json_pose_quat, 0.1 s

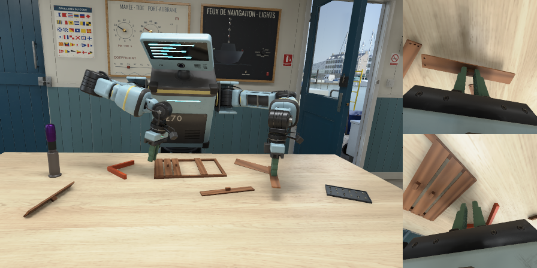R 458 -137 837, -6 -20 -98, 89 -46 4, 14. L 596 341 830, 1 1 -100, 96 -29 1, 17. Base. Camera 1498 -50 1194, -97 11 -23, 10 99 4
{"right": {"position": [0.458, -0.137, 0.837], "rotation": [0.073, 0.850, 0.515, -0.077], "gripper": 0.014}, "left": {"position": [0.596, 0.341, 0.830], "rotation": [0.000, -0.802, -0.597, -0.005], "gripper": 0.017}, "base": [0.000, 0.000, 0.000]}

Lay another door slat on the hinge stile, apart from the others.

{"right": {"position": [0.490, -0.180, 0.840], "rotation": [0.118, 0.899, 0.411, -0.095]}, "left": {"position": [0.559, 0.303, 0.832], "rotation": [0.000, -0.784, -0.621, -0.001], "gripper": 0.000}}
